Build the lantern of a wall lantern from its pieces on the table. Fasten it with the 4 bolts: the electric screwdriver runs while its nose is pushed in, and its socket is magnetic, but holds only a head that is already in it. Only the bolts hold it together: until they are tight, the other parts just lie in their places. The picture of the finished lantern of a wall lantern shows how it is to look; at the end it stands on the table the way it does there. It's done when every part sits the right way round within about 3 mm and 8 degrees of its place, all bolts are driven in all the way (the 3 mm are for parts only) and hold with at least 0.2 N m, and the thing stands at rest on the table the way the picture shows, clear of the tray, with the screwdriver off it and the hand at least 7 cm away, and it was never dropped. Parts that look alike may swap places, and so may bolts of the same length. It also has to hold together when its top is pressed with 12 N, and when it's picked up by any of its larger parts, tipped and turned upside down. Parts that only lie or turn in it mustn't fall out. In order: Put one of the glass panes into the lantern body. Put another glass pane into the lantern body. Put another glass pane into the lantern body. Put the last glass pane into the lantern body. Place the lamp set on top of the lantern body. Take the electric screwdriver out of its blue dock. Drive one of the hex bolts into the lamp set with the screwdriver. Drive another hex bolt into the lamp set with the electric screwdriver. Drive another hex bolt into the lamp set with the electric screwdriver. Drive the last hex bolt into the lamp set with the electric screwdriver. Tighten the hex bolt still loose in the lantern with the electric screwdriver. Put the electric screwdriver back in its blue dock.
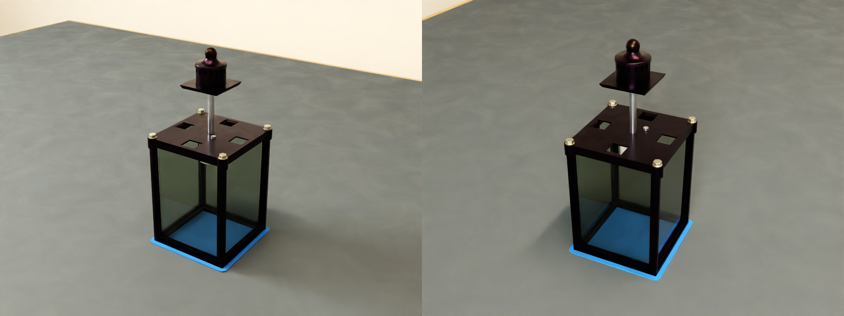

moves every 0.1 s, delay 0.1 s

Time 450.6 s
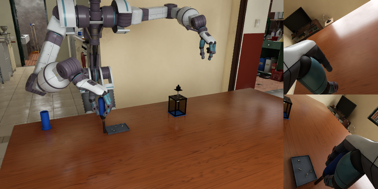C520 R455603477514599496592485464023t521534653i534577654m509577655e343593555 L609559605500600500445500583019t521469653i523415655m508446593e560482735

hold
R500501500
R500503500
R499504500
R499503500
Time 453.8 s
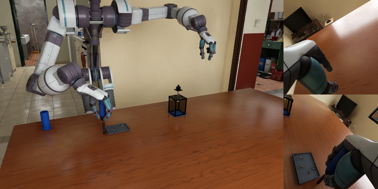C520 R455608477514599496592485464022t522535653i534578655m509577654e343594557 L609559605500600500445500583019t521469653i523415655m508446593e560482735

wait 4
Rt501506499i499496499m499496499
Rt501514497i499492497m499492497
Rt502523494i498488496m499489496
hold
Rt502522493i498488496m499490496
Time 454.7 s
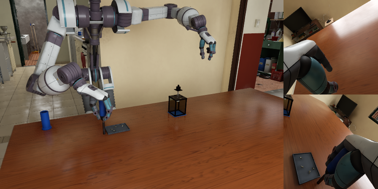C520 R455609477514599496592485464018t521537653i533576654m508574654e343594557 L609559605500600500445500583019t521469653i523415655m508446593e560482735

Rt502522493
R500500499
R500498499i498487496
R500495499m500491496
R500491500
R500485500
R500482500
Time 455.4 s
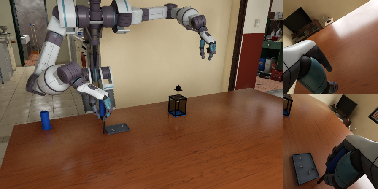C520 R455607477514599496592485464018t521537653i533576654m508574654e343594557 L609559605500600500445500583019t521469653i523415655m508446593e560482735

R500481500
R500486501
R500491500
hold
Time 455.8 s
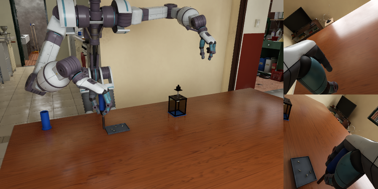C520 R455601477514599496592485464018t521537653i533576654m508574654e343593554 L609559605500600500445500583019t521469653i523415655m508446593e560482735

R499498500
hold
Rt502522493
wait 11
Rt501522493
hold
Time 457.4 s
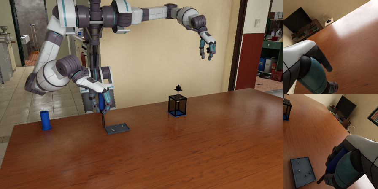C520 R455600477514599496592485464018t521537653i533576654m508574654e343592554 L609559605500600500445500583019t521469653i523415655m508446593e560482735

hold
Rt502522493
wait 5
Rm500492497
hold
hold
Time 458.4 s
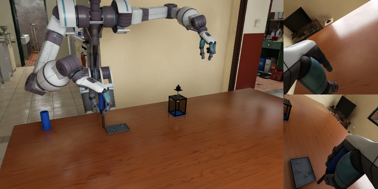C520 R455600477514599496592485464018t521537653i533576654m509574654e343592554 L609559605500600500445500583019t521469653i523415655m508446593e560482735

hold
hold
Ri498487495
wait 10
Rt503522493
hold
hold
R500499499502501500500
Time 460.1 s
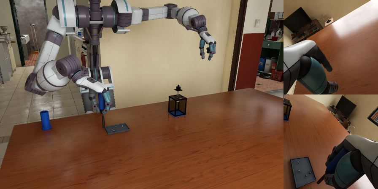C520 R455600477514599496592485464018t521537653i534576654m509574654e343592554 L609559605500600500445500583019t521469653i523415655m508446593e560482735

R499499497506504499500
R498499494511508498500
R496501491516513498500
R496502490520515498500
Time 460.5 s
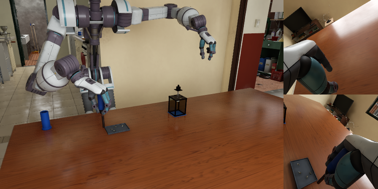C520 R454600476516599506589488456018t521537653i534576654m509574654e345592553 L609559605500600500445500583019t521469653i523415655m508446593e560482735

R496504489522517499500i498486495
R496505488523517500500
R496507488523518501500
R496508488523518501500
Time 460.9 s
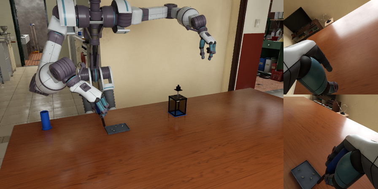C520 R453601472521592532576505435017t521537653i534576654m509574654e351592551 L609559605500600500445500583019t521469653i523415655m508446593e560482735

R497510490523518502500
R497511491523518504500e519498494
R498513493522518506500
R499512495521519507500
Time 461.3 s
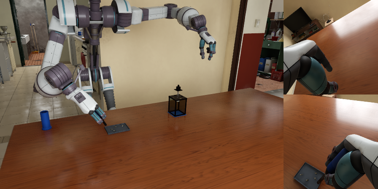C520 R452606470529579554557531424017t521537653i534576654m509574654e358591548 L609559605500600500445500583019t521469653i523415655m508446593e560482735

R499512496520519508500
R499513499520520509500
R498512499518520510500
R497510500517521511500
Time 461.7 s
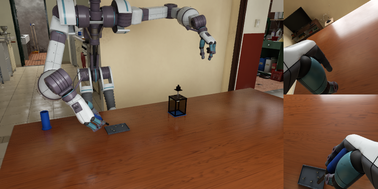C520 R452610469538565566531559425017t521537652i534576654m509574654e364591547 L609559605500600500445500583019t521469653i523415655m508446593e560482735

R497508500516521511500
R498508502515520511500i497486495
R498509502512518510500
R498509502509515508500t504522493
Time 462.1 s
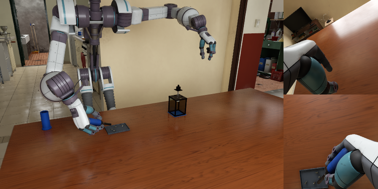C520 R451614469548556568500577436017t521537652i534576654m509574654e368591547 L609559605500600500445500583019t521469653i523415655m508446593e560482735

R499509502506510506500
R500507502504506504500
R501505502
R501504501
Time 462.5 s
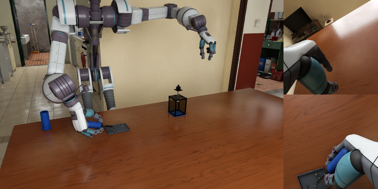C520 R451617470553554565486582444017t521537652i534576654m509574654e371591548 L609559605500600500445500583019t521469653i523415655m508446593e560482735

R500502500
hold
hold
hold
hold
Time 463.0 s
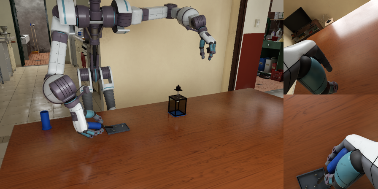C520 R451618470553554565486581444017t521537652i534576654m509574654e371592548 L609559605500600500445500583019t521469653i523415655m508446593e560482735

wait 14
R500499501
R501499502
R503500504
R504500505
R504501506
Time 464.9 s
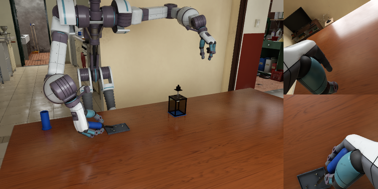C520 R452618471553554565486581444017t521537652i534576654m509574654e371592548 L609559605500600500445500583019t521469653i523415655m508446593e560482735

R503500506
R503501506
R502501504m500492497
R502503503
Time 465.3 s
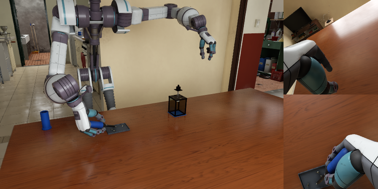C520 R453618473553554565486581443017t521537652i534576654m509574654e371593550 L609559605500600500445500583019t521469653i523415655m508446593e560482735

R501502502
R500502501
R500501500
R500502500
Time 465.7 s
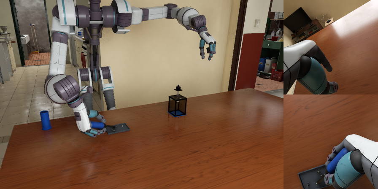C520 R453620474553554565486581444017t521537653i534576654m509575654e371594551 L609559605500600500445500583019t521469653i523415655m508446593e560482735

R500502500
R499502500
R500499500
hold
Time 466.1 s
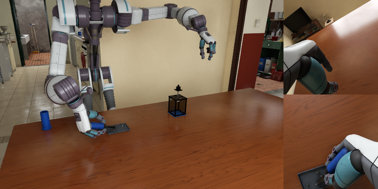C520 R453620474553554565487582444017t521537653i534576654m509574654e371594551 L609559605500600500445500583019t521469653i523415655m508446593e560482735

hold
Ri497485495
hold
hold
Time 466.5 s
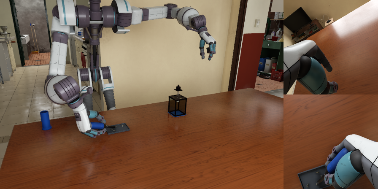C520 R454620474553554565486582444018t521537653i533576654m509574654e371594551 L609559605500600500445500583019t521469653i523415655m508446593e560482735

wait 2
R500500500
R501500501499500500500t503522493
R501500503498499498500
R502500504498499497500
R502500504497498497500
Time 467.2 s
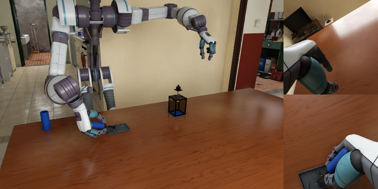C520 R454620474553554565488581443018t521537653i533576654m509574654e371594552 L609559605500600500445500583019t521469653i523415655m508446593e560482735

R503500504497498496500m499493497
R503500505496497495500
R503501506496497495500
R503500505495497494500
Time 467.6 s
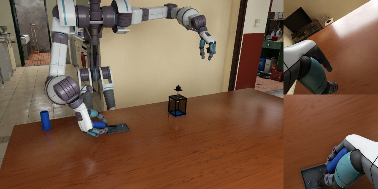C520 R455620477555553565495579439018t521537653i533576654m509574654e370596554 L609559605500600500445500583019t521469653i523415655m508446593e560482735

R503500505495497494500
R503500505495496494500
R504500505496496494500
R505500504496495494500
